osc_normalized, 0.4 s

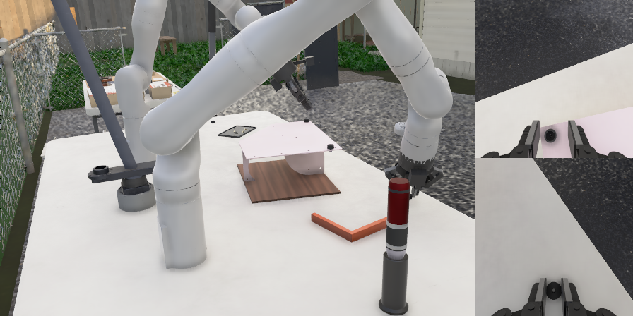R 625 -318 45, 23 44 -86, 88 -48 -1, 16. L 555 102 192, 50 -21 -84, -39 -92 0, 32. Camera -79 -1207 510, 28 91 -32, 95 -31 -6

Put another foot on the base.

[-0.007, 0.090, 0.270, 0.142, 0.197, -0.180, 1.00, 0.012, -0.134, 0.140, -0.112, -0.245, 0.108, 0.25]
